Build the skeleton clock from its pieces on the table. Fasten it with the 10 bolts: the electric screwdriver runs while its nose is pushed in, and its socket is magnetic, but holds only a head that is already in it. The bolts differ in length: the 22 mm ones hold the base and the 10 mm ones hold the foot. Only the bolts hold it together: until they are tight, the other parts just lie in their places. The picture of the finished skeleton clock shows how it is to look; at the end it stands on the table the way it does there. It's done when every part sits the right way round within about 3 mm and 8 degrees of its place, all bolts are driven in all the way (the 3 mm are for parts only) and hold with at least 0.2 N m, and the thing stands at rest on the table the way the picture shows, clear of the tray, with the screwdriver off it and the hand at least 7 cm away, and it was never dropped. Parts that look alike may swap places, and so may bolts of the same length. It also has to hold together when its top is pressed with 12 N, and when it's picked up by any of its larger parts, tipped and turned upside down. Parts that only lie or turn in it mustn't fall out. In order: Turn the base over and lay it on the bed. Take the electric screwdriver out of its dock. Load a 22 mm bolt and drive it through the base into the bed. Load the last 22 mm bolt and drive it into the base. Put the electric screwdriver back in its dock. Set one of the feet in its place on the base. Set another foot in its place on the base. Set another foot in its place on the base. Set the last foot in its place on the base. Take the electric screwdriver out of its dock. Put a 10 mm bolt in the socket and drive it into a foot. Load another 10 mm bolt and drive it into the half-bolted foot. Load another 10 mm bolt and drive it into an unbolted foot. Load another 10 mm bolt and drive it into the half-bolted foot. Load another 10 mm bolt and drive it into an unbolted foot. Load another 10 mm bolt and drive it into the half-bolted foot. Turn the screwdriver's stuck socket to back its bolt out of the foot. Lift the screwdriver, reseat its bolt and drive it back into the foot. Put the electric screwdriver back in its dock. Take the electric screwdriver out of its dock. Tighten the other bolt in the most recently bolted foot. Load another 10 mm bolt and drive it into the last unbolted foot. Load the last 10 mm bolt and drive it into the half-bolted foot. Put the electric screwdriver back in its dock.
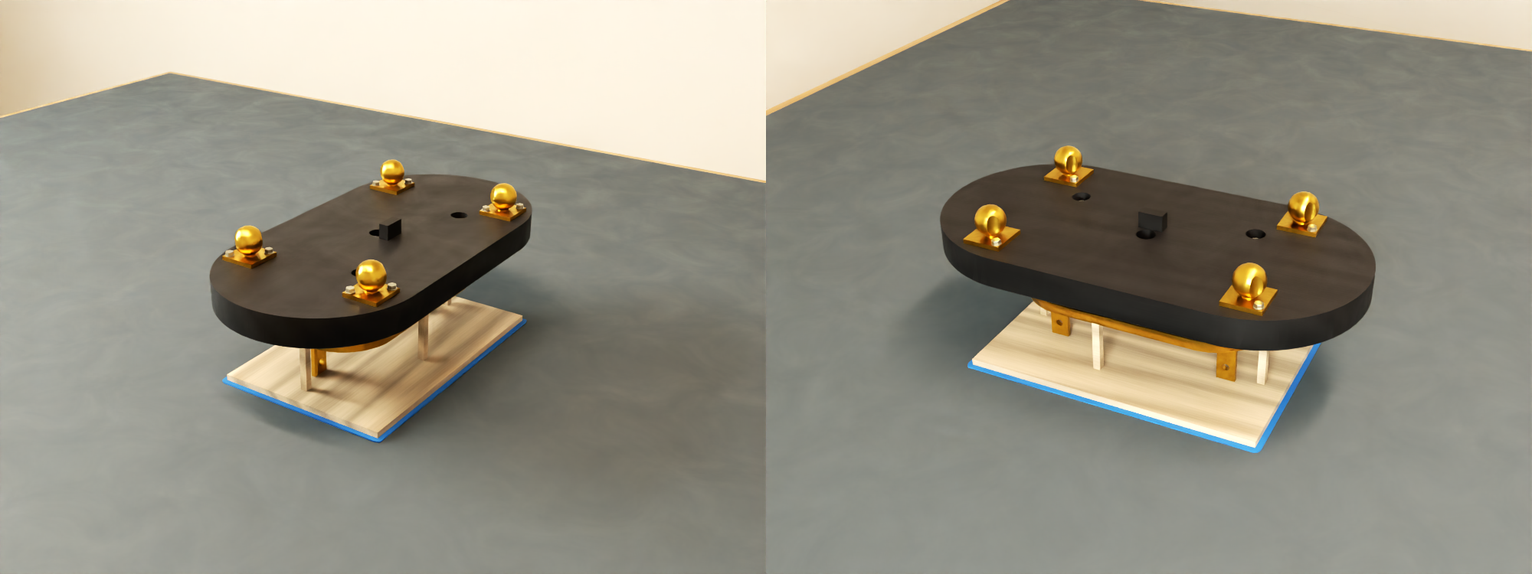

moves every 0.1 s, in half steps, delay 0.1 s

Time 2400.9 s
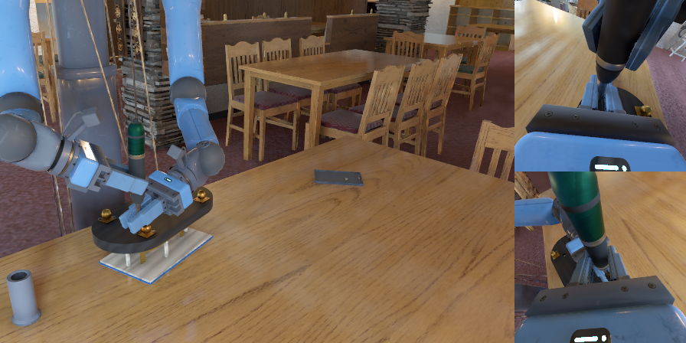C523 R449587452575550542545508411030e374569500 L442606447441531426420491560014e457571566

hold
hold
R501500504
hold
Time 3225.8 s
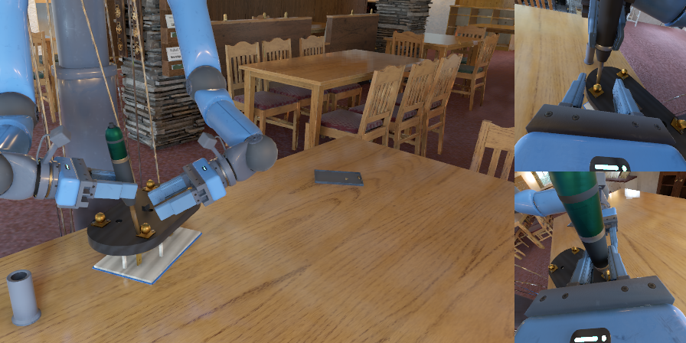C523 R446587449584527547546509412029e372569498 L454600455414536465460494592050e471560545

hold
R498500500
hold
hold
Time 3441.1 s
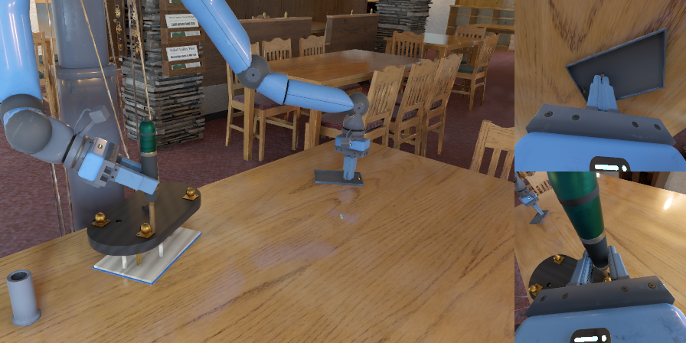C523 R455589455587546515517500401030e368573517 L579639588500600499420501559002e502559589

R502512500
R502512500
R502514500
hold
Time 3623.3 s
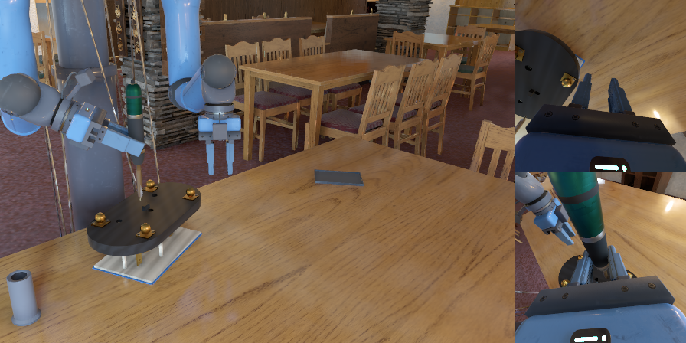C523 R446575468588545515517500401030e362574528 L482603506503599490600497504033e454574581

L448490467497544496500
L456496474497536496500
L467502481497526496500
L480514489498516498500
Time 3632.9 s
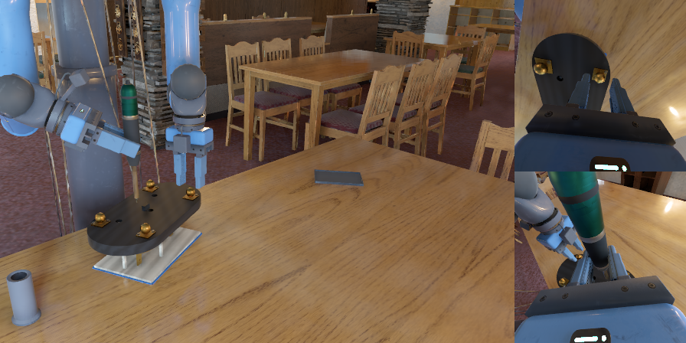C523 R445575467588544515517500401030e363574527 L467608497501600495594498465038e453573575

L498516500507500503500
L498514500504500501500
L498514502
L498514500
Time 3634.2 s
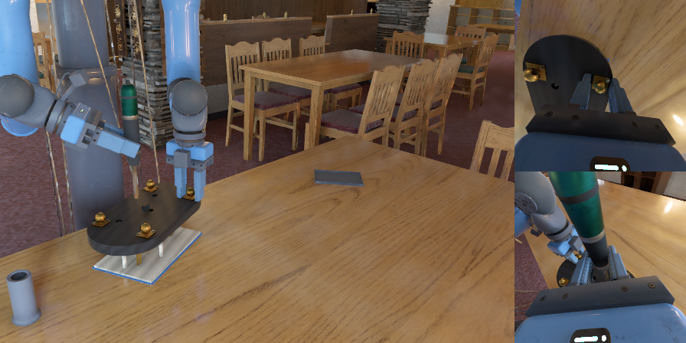C523 R445575467588544515517500401030e363574527 L467615497499600500594501465035e454573574

hold
hold
hold
hold
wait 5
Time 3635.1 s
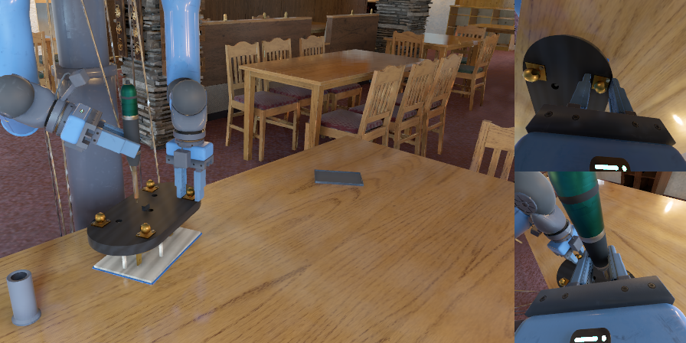C523 R445575467588544515517500401030e363574527 L467615497499600500594501465035e454573574

hold
hold
hold
hold
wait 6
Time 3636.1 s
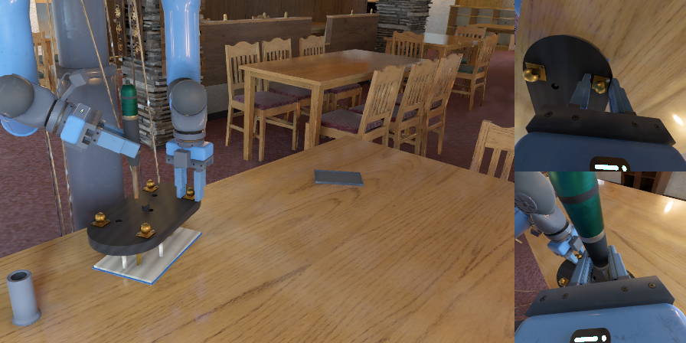C523 R445575467588544515517500401030e363574527 L467615497499600500594501465035e454573574

hold
hold
hold
hold
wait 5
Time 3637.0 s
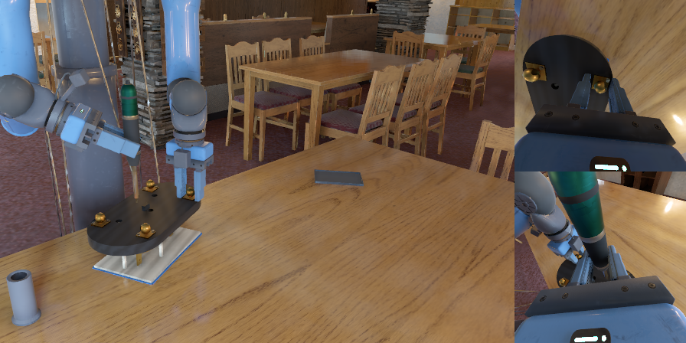C523 R445575467588544515517500401030e363574527 L467615497499600500594501465035e454573574

hold
hold
hold
hold
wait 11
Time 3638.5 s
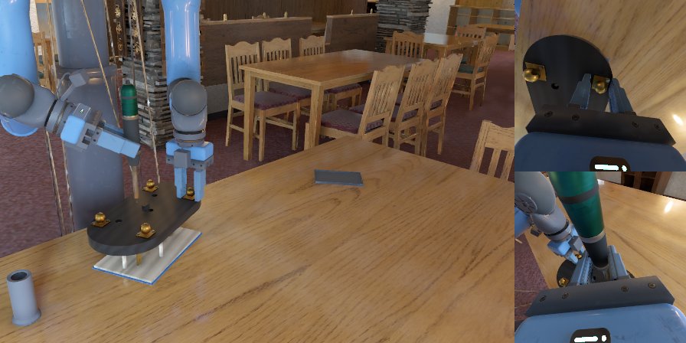C523 R445575467588544515517500401030e363574527 L467615497499600500594501465035e454573574

hold
hold
hold
hold
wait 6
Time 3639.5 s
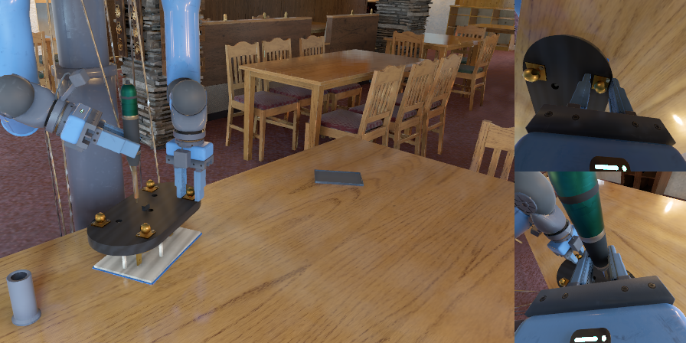C523 R445575467588544515517500401030e363574527 L467615497499600500594501465035e454573574

hold
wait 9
L500502502500500500465
hold
hold
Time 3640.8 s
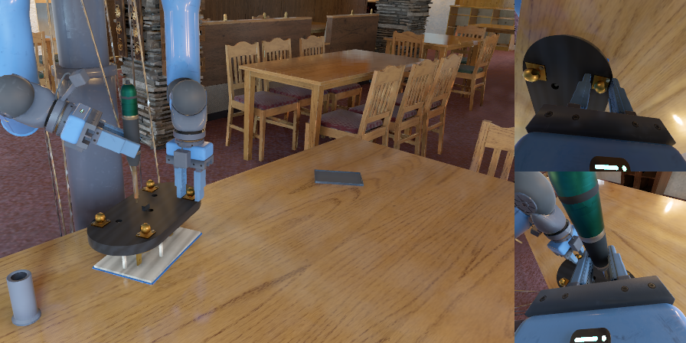C523 R445575467588544515517500401030e363574527 L467615497499600500594501465035e454573574

hold
hold
hold
hold
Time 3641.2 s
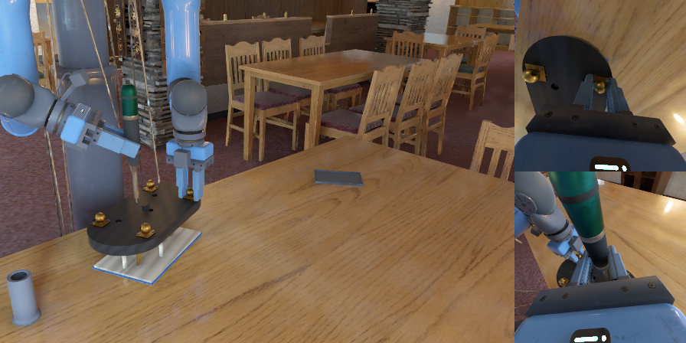C523 R445575467588544515517500401030e363574527 L467615497500600500593500464028e453573574

hold
hold
hold
hold
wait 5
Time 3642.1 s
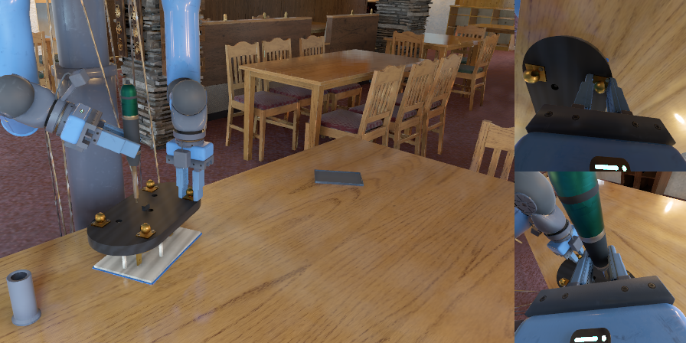C523 R445575467588544515517500401030e363574527 L467615497500600500593500464028e454573574

hold
hold
hold
hold
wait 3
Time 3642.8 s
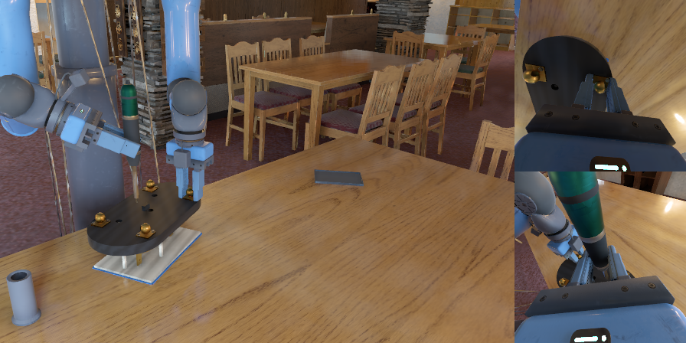C523 R445575467588544515517500401030e363574527 L467615497500600500593500464028e454573574

hold
hold
hold
hold
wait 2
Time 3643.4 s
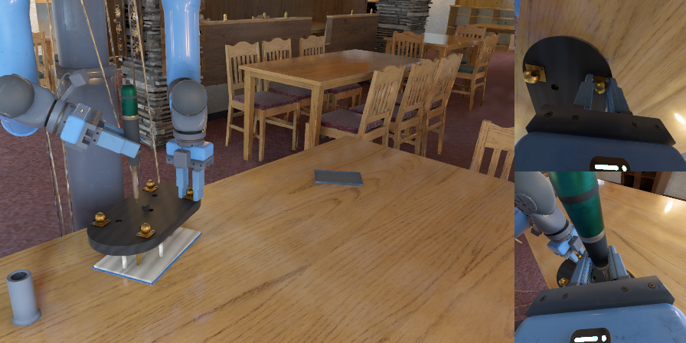C523 R445575467588544515517500401030e363574527 L467615497500600500593500464028e454573574

hold
hold
hold
hold
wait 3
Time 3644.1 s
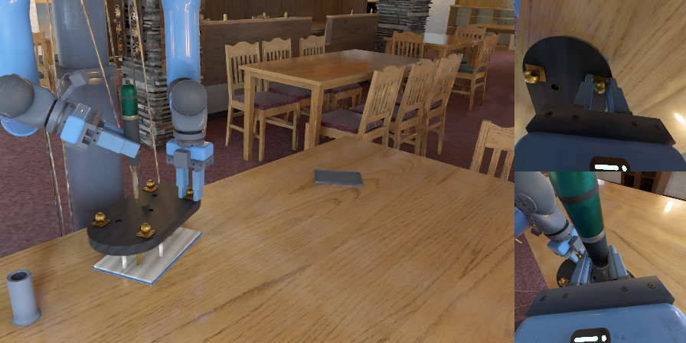C523 R445575467588544515517500401030e363574527 L467615497500600500593500464028e454573574

hold
hold
hold
hold
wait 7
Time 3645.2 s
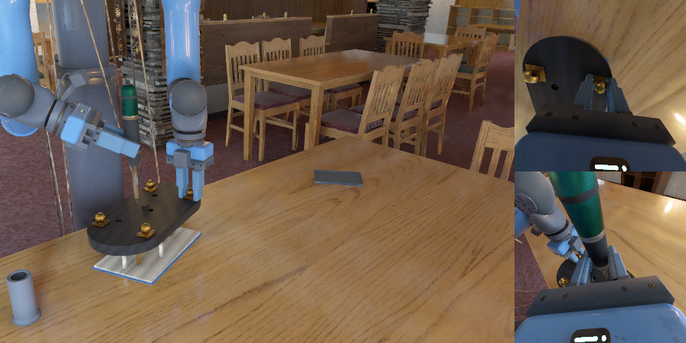C523 R445575467588544515517500401030e363574527 L467615497500600500593500463028e454573574

hold
hold
hold
hold
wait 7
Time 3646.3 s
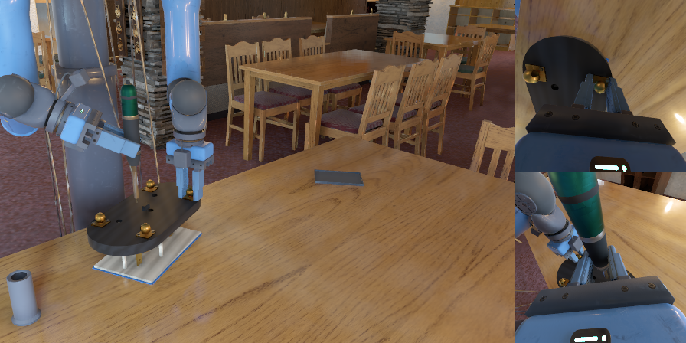C523 R445575467588544515517500401030e363574527 L467615497500600500593500463028e454573574

hold
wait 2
L498502500
L498502500500494502500
L500502498500492502500
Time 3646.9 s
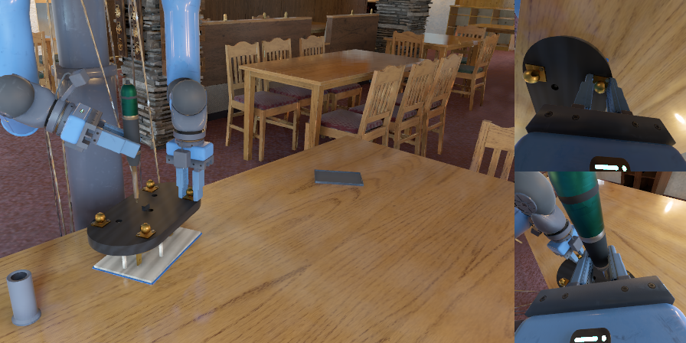C523 R445575467588544515517500401030e363574527 L467615497500600500593500463028e454573574

hold
hold
hold
hold
hold
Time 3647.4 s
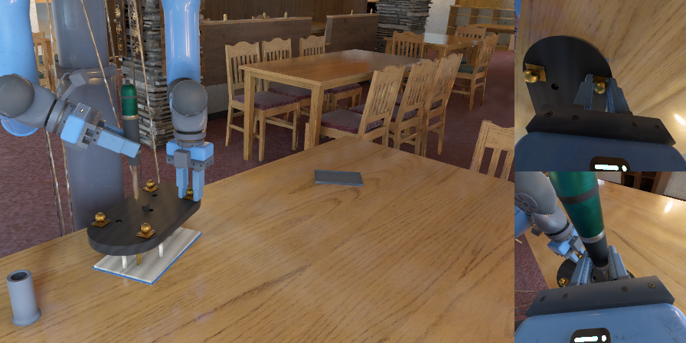C523 R445575467588544515517500401030e363574527 L467615497499600500593501464028e454573573

hold
hold
hold
hold
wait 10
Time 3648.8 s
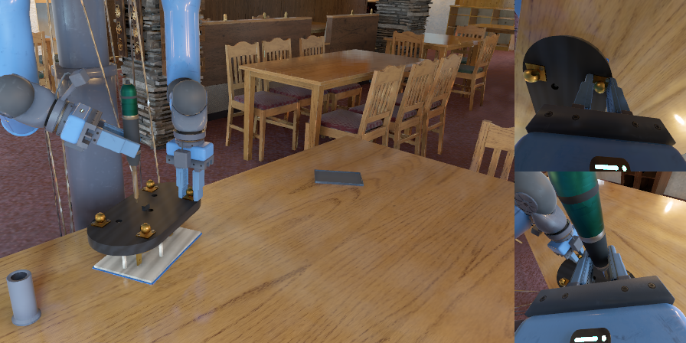C523 R445575467588544515517500401030e363574527 L467615497499600500593501464028e454573573

hold
hold
hold
hold
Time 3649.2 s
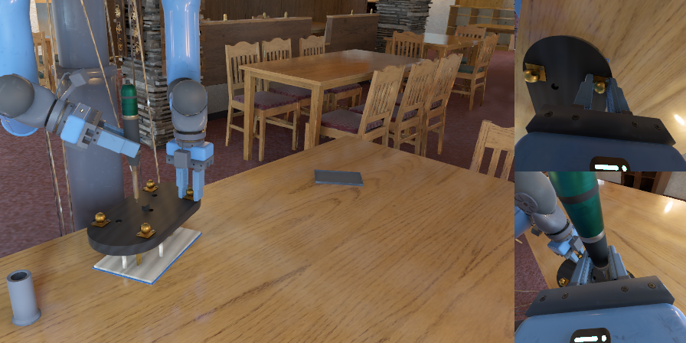C523 R445575467588544515517500401030e363574527 L467615497499600500593501464028e454573573

hold
hold
hold
hold
hold
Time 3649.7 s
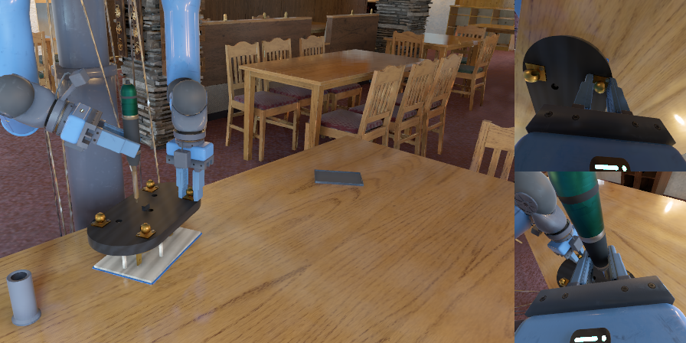C523 R445575467588544515517500401030e363574527 L467615497499600500593501464028e454573573

hold
hold
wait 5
L502502498500492500500
hold
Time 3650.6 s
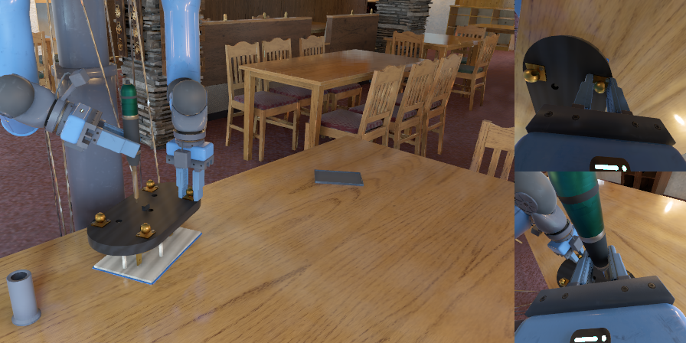C523 R445575467588544515517500401030e363574527 L467615497499600500593501464028e454573573

L502502498500490500500
hold
hold
hold
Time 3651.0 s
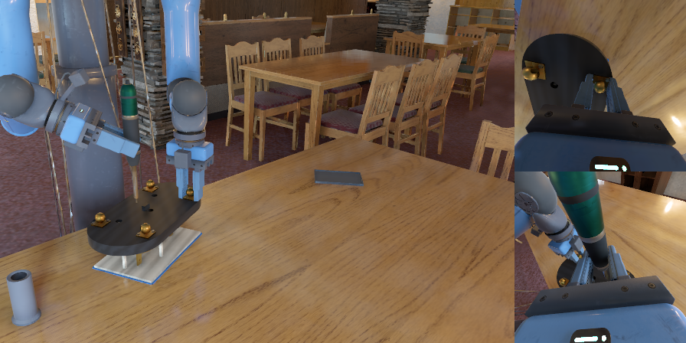C523 R445575467588544515517500401030e363574527 L467615496499600501594501467028e454573573

hold
hold
hold
hold
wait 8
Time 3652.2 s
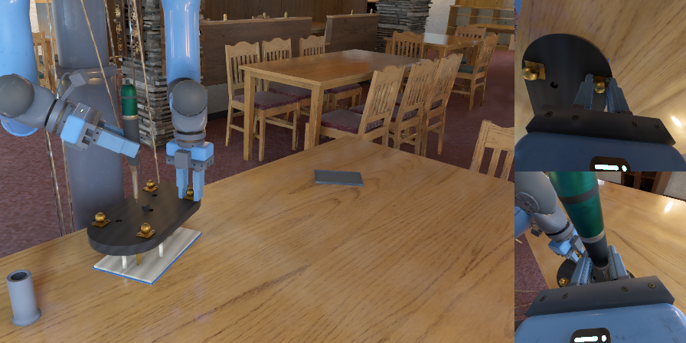C523 R445575467588544515517500401030e363574527 L467615496499600501594501467028e454573573

hold
hold
hold
hold
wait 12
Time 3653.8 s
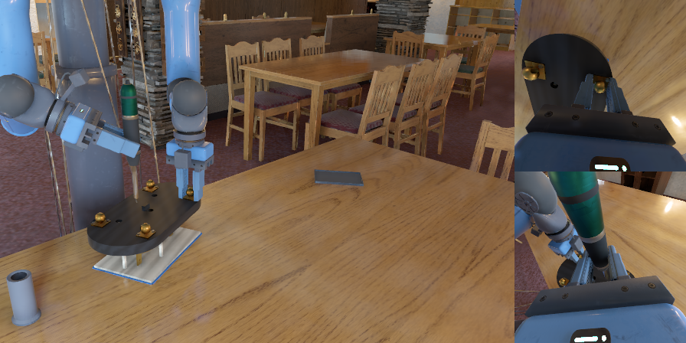C523 R445575467588544515517500401030e363574527 L467615496499600501594501467028e454573573

hold
hold
hold
hold
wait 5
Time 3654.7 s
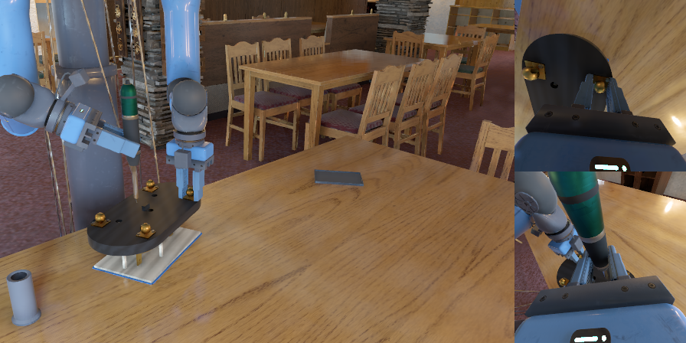C523 R445575467588544515517500401030e363574527 L467615496499600501594501467028e454573573

hold
hold
hold
hold
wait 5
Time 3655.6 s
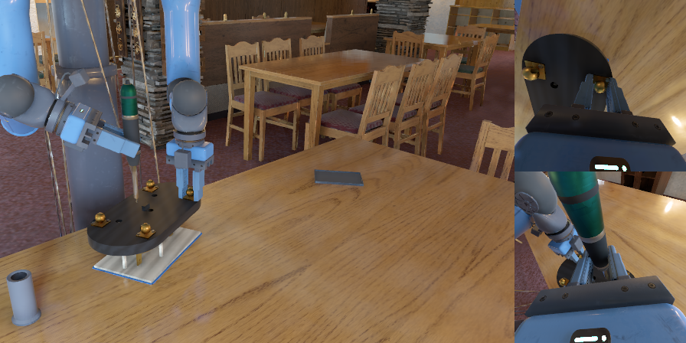C523 R445575467588544515517500401030e363574527 L467615496499600501594501467027e454573573

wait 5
L502502500498496500515
L502502500498496500510
hold
hold
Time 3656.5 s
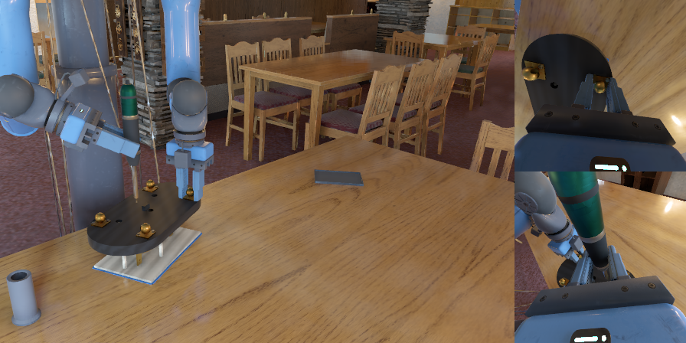C523 R445575467588544515517500401030e363574527 L467615496499600500594501467027e454573573

hold
hold
L500502500
L500494500
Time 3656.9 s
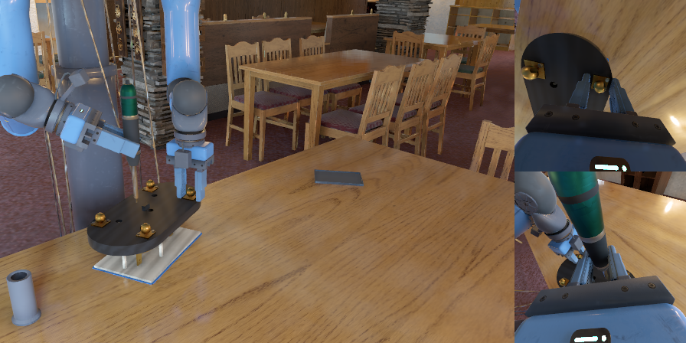C523 R445575467588544515517500401030e363574527 L467615496499600500595501468037e454573573

L500484500
L500474500498500500500
L500472500496500499500
L498474502491502497500
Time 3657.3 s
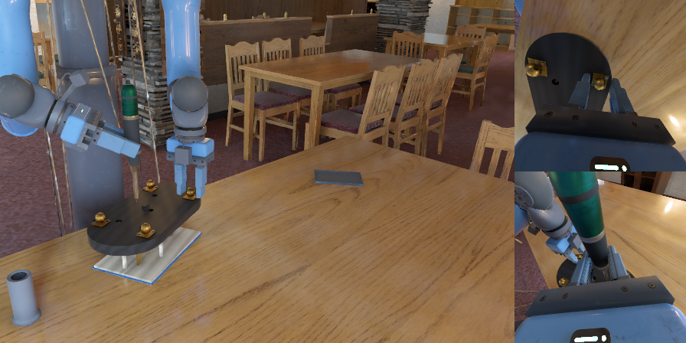C523 R445575467588544515517500401030e363574527 L467612496499600499595501469037e454573573

L499474504485504496500
L499476504485504496500
L501480504487504496500
L500486502491502497500
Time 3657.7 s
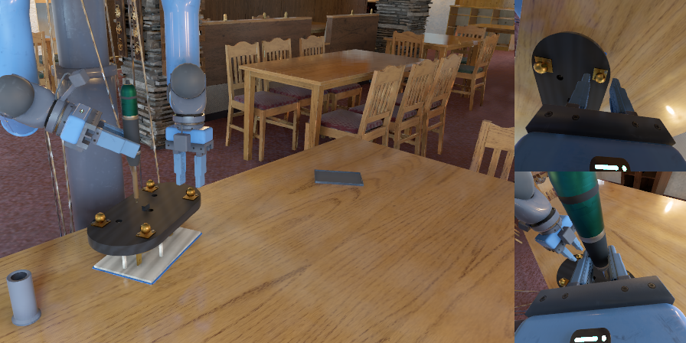C523 R445575467588544515517500401030e363574527 L467606497501600490594495467037e453573577

hold
hold
hold
hold
hold
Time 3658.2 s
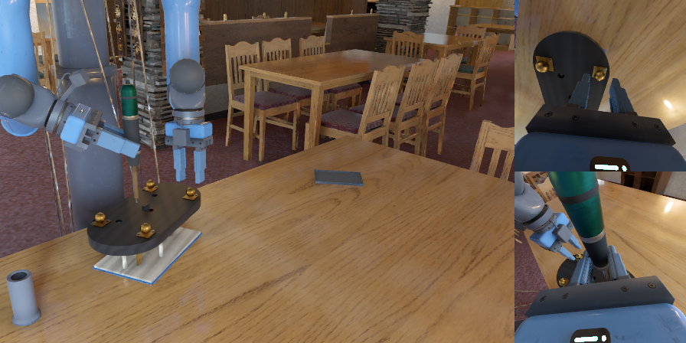C523 R445575466588544515517500401030e363574527 L467605497503599487594493466037e453574579

hold
hold
hold
hold
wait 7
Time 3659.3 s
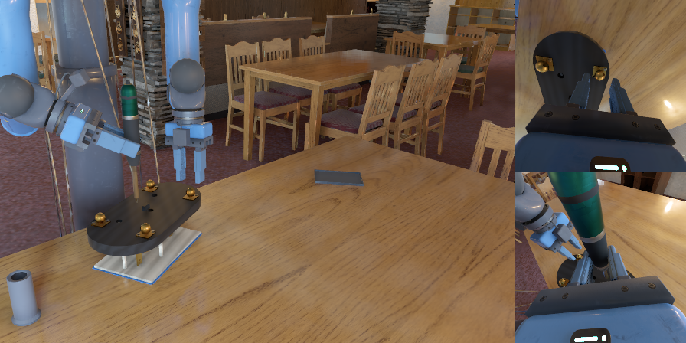C523 R445575467588544515517500401030e363574527 L467605497503599487594493466037e453574579

hold
hold
hold
hold
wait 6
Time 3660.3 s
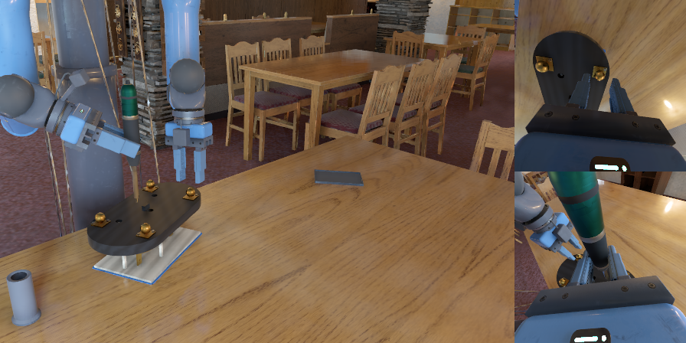C523 R445575467588544515517500401030e363574527 L467605497503599487594493466037e453574579

hold
hold
hold
hold
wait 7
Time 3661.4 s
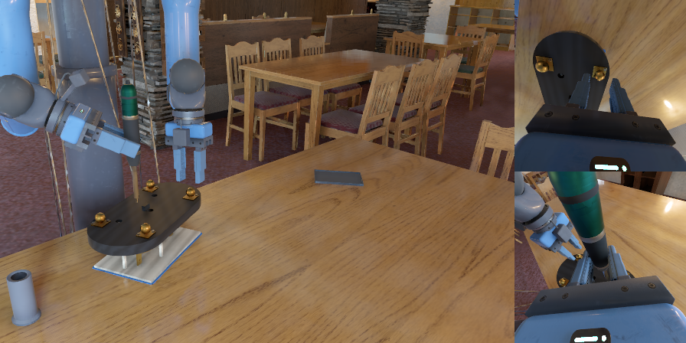C523 R445575467588544515517500401030e363574527 L467605497503599487594493466037e453574579

hold
hold
hold
hold
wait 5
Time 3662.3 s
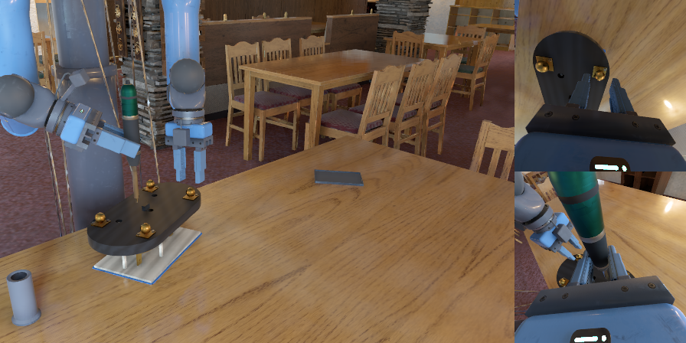C523 R445575467588544515517500401030e363574527 L467605497503599487594493466037e453574579

hold
hold
hold
hold
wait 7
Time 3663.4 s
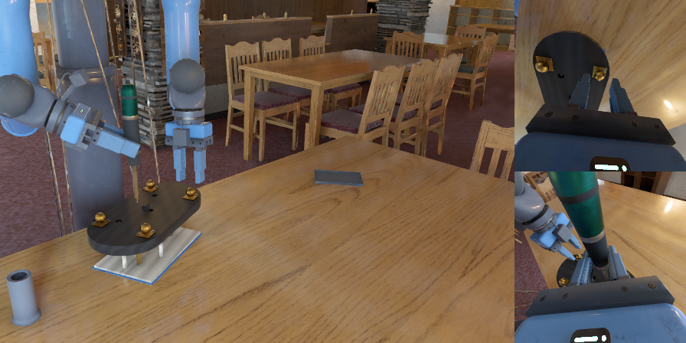C523 R445575467588544515517500401030e363574527 L467605497503599487594493466037e453574579

hold
hold
hold
hold
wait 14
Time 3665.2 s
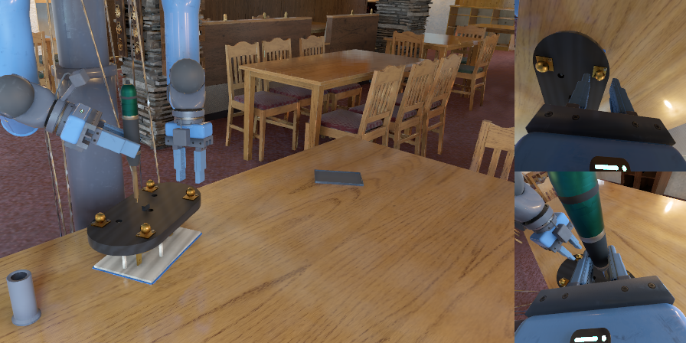C523 R445575467588544515517500401030e363574527 L467605497503599487594493466037e453574579

hold
hold
hold
hold
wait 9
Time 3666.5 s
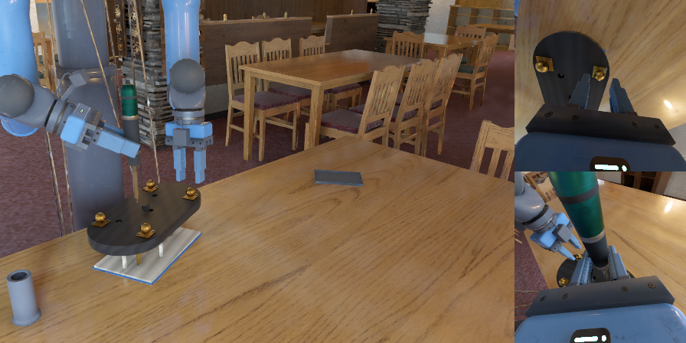C523 R445575467588544515517500401030e363574527 L467605497503599487594493466037e453574579

hold
hold
hold
hold
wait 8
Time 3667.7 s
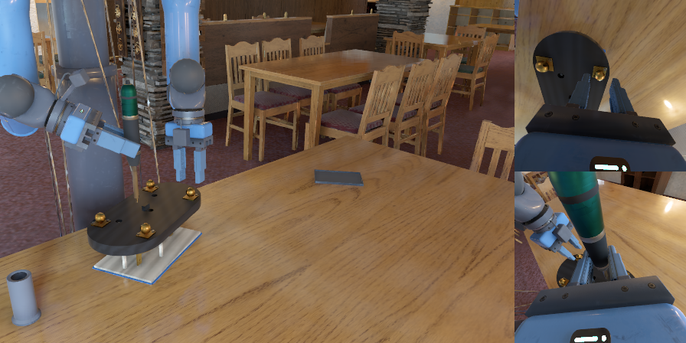C523 R445575467588544515517500401030e363574527 L467605497503599487594493466037e453574579

hold
hold
hold
hold
hold
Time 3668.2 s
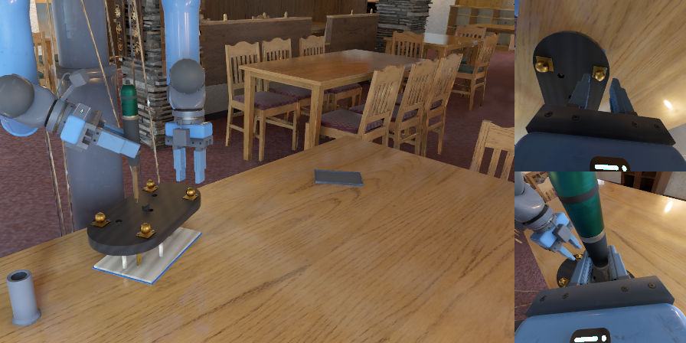C523 R445575467588544515517500401030e363574527 L467605497503599487594493466037e453574579

hold
hold
hold
hold
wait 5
